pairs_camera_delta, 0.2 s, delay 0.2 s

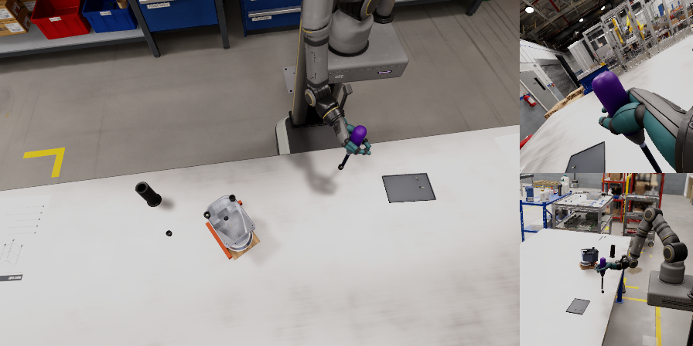R 311 -80 820, 91 41 2, -37 83 -41, 0, tips 13 43 102, 17 66 106, 3 44 104. Base. Camera 870, -4 -46 -89

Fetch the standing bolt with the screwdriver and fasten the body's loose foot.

position x=+0 y=+6 z=-8 rotation rx=+0.0 ry=-0.1 rz=+0.1 thumb thumb_x=-1 thumb_y=+7 thumb_z=-3 index index_x=+0 index_y=-1 index_z=+0 middle middle_x=+1 middle_y=-3 middle_z=-1
